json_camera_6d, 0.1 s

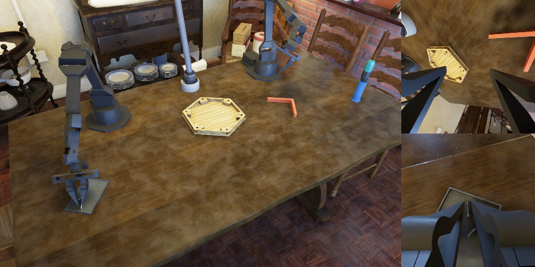R -419 237 1001, 13 99 4, -98 14 -17, 11. L 354 -317 1373, -47 79 39, 86 52 0, 66. Camera 1619, 0 -75 -66
{"right": {"position": [-0.419, 0.237, 1.001], "rotation": [0.176, 0.014, -0.984, -0.975, 0.137, -0.173], "gripper": 0.011}, "left": {"position": [0.354, -0.317, 1.373], "rotation": [0.201, -0.329, 0.923, 0.857, 0.516, -0.003], "gripper": 0.066}}

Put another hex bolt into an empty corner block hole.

{"right": {"position": [-0.420, 0.241, 1.005], "rotation": [0.174, 0.018, -0.985, -0.976, 0.136, -0.170], "gripper": 0.011}, "left": {"position": [0.354, -0.317, 1.373], "rotation": [0.201, -0.331, 0.922, 0.856, 0.516, -0.001], "gripper": 0.066}}
